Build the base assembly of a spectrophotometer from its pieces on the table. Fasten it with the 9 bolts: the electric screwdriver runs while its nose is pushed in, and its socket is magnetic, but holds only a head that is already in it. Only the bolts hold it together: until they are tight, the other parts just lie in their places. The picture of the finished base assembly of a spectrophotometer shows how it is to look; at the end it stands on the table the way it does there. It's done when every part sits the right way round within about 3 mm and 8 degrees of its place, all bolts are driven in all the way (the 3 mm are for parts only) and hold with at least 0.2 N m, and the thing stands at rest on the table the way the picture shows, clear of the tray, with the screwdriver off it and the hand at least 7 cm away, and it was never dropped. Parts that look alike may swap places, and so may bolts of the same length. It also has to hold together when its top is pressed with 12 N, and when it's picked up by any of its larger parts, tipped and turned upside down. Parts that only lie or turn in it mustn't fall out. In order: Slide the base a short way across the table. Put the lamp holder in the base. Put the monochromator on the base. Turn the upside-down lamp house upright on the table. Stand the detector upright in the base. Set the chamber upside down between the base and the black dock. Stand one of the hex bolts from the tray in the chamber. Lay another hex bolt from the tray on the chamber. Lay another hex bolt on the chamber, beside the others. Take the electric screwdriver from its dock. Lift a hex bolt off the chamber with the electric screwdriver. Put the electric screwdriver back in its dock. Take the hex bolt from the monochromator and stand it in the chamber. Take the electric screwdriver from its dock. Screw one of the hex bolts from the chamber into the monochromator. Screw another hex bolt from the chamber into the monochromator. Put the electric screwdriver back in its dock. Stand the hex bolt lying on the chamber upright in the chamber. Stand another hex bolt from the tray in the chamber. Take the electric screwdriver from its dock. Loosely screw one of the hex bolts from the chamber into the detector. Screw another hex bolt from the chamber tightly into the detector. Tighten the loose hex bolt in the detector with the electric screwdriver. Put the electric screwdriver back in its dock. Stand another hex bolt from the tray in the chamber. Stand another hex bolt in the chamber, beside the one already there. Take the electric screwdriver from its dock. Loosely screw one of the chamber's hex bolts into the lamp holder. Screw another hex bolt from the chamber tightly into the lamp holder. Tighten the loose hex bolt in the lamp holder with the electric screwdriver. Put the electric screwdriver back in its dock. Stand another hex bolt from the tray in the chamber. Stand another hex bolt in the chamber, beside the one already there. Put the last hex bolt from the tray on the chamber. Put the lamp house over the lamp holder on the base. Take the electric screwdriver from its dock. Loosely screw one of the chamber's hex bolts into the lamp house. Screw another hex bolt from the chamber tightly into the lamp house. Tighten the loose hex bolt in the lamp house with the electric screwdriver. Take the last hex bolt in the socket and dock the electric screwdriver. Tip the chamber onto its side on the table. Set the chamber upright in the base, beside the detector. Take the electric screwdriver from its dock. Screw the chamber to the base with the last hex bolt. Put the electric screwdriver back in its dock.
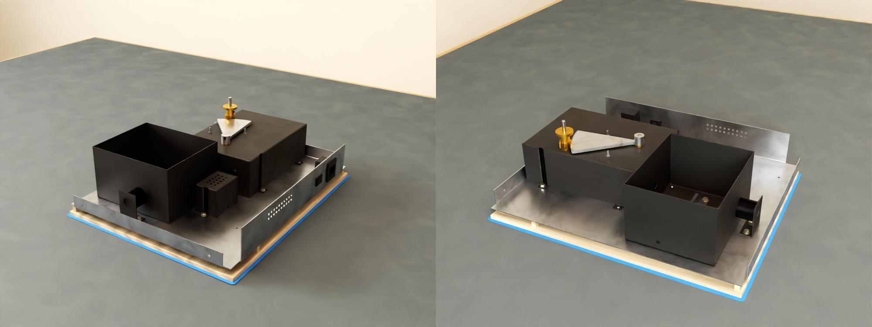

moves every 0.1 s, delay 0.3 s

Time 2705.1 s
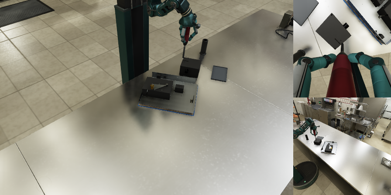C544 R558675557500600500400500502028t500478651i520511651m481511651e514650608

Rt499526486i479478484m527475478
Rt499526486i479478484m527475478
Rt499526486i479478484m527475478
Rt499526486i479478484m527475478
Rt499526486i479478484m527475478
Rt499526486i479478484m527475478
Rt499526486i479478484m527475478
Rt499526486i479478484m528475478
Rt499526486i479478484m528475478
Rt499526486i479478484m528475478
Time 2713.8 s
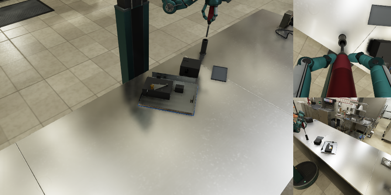C544 R604666608500600500431500428028t500478651i520511651m481511651e538645610

Rt499526486i478478484m528475478
Rt499526486i478478484m528475478
Rt499526486i478478484m528475478
Rt499526486i478478484m528475478
Rt499526486i478478484m528475478
Rt499526486i478478484m528475478
Rt499526486i478478484m528475478
Rt499526486i478478484m528475478
Rt499526486i478478484m528475478
Rt499526486i478478484m528475478
Rt499526486i478478484m528475478
Rt499526486i478478484m528475478
Rt499526486i478478484m528475478
Rt499526486i478478484m528475478
Rt499526486i478478484m528475478
Rt499526486i478478484m528475478
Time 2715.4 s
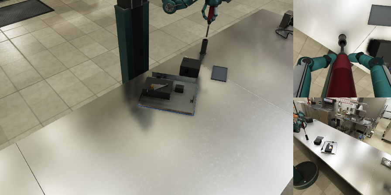C544 R604666608500600500431500428028t500478651i520511651m481511651e538645610

Rt499526486i478478484m528475478
Rt499526486i478478484m528475478
Rt499526486i478478484m528475478
Rt499526486i478478484m528475478
Rt499526486i478478484m528475478
Rt499526486i478478484m528475478
R500500500t499526486i478478484m528475478
R499506501t499526486i478478484m528475478
R498513501t499526486i478478484m528475478
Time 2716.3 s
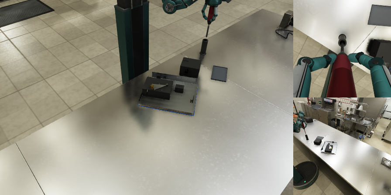C544 R604666608500600500431500428028t500478651i520511651m481511651e538645610

R498523501t499526486i478478484m528475478
R499532501t499526486i478478484m528475478
R499538500t499526486i478478484m528475478
R499539500t499526486i478478484m528475477
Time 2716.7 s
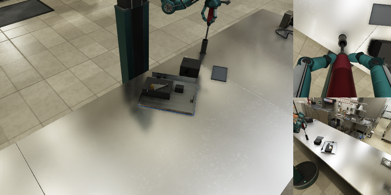C544 R603673608500600500431500428028t500478651i520511651m481511651e535647610

R499535500t499526486i478478484m528475478
R500528500t499526486i478478484m528475478
R500520500t499526486i478478484m528475478
R499513500t499526486i478478484m528475478
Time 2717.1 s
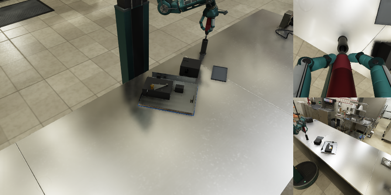C544 R603689608500600500431500428028t500478651i520511651m481511651e530648612

R499509500t499526486i478478484m528475478
R500507500t499526486i478478484m528475478
R500504500t499526486i478478484m528475478
Rt499526486i478478484m528475478
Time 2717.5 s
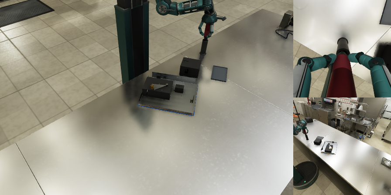C544 R603696608500600500431500428028t500478651i520511651m481511651e528649613

Rt499526486i478478484m528476478
Rt499526486i478478484m528476478
Rt499526486i478478484m528476478
R500500501t499515493i486489493m517486490
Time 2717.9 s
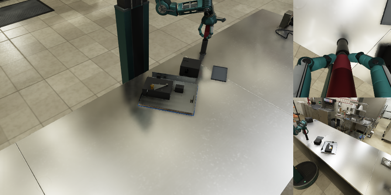C544 R603698608500600500431500428028t500478651i520511651m481511651e528649613

Rt500501500i499499500m502498500
Rt500499500i501500500m499500500
Rt500499500i501501500m499501500
Rt500499499i501501499m499501499
Rt500498499i501501499m498501499
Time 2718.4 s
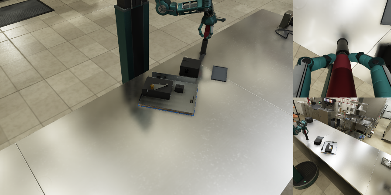C544 R603698608500600500431500428032t500476652i521512652m479512652e528649613

Rt500493500i505503500m494503500
Ri506504500m494504500
Rt500495501i505503501m495503501
Rt500498501i502501501
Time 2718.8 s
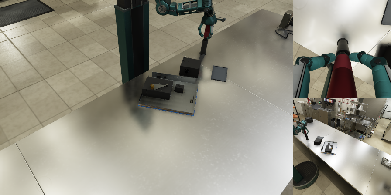C544 R603698608500600500431500428037t500473651i524514652m477513652e528649613

Rt500494501i505503501m495503501
Rt500494500i505503500m495503500
Rt500495500
hold
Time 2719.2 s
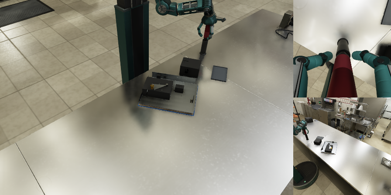C544 R603698608500600500431500428049t500467652i529517653m472516652e528649613

hold
hold
Rt500499500
hold
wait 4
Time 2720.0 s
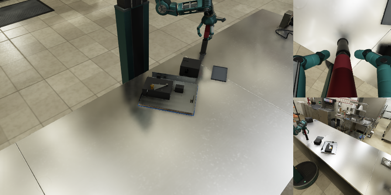C544 R603698608500600500431500428060t500462652i533519652m467519652e528649613

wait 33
R500499500
R500495500
R500488500
R500479500
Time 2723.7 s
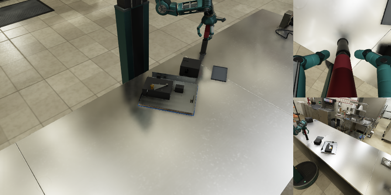C544 R603697608500600500431500428060t500462652i533519652m467519652e528649613

R500469500
R500460500
R500453500
R500450500
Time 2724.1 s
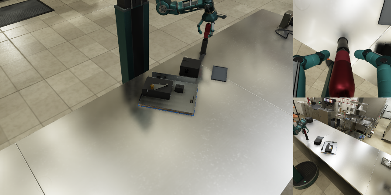C544 R603689608501600500431500427060t500462652i533519652m467519652e529648612

R500458494499499499500t500495500i504502500m495503500
R500480478496497495500t500490500i509505500m490506500
R499501463493495491500t500496500i504502500m496502500
R497514456491494489500t500494500i506503500m494503500
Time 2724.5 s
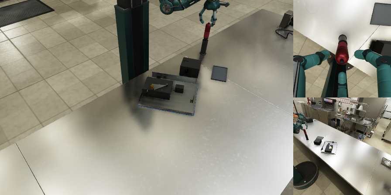C544 R603669607502600499432501427061t500461652i534520652m467519652e536646610

R494518455490493488500t500497500
R491520456489491489500t500491500i508504500m492504500
R489521458489490489500t500497500i503502500m497502500
R488521462489489489500t500493500i506504500m494504500
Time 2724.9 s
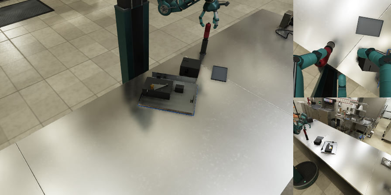C544 R602673589518598488438501421077t500453652i541523652m459523652e529648608

R486521465489488490500t500490500i509505500m491505500
R485521467489488491500t500485500i513508500m487508500
R485520469489488490500t500483500i516509500m485509500
R485519471489489491500t500484500i516509500m484509500
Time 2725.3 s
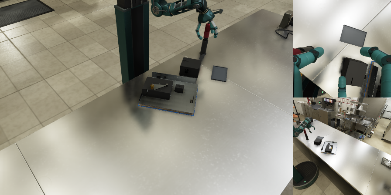C544 R597681572535591477452496412094t500444652i548527653m452527653e519650609

R486517475490490493500t500485501i515509500m484509500
R490512480492492494500
R494508487495495496500t500493500
R498504494t500495499
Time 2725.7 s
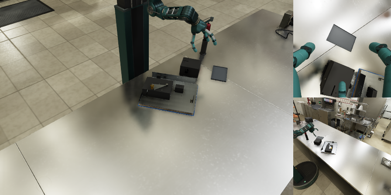C544 R590689560551581471466488407137t500423653i567539653m433539653e514651611

R500501498499500500500t500498499
R500500500
hold
hold
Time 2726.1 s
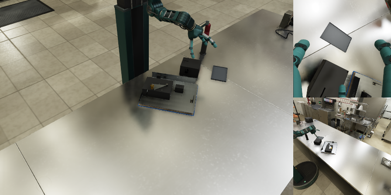C544 R589691556555578470470485406148t500416652i572542653m427542653e513651611

hold
R500499500
Re501507499
Re501512498
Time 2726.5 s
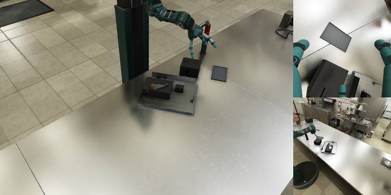C544 R589691556555578469469484406148t500416652i572542653m427542653e513651611

Re502516498
Re502517497
Re503518496
Re503517496
